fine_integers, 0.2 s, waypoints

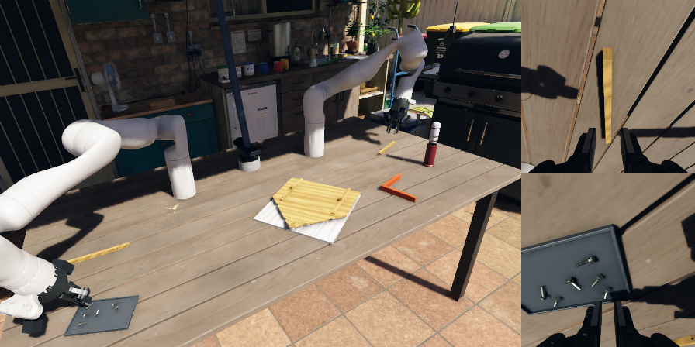R 491 -711 47, -34 28 -90, -64 -77 -1, 13. L 212 691 90, 13 -40 -90, 95 31 0, 26. Camera 1196 -535 641, -80 39 -46, 47 88 -7
49148,-71124,4716,-27455,9847,6322,1300,21200,69060,8970,16261,22328,-3602,2576

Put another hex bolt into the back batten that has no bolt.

49235,-71105,4321,-27474,9851,6291,1249,21196,69075,8992,16262,22332,-3589,2576
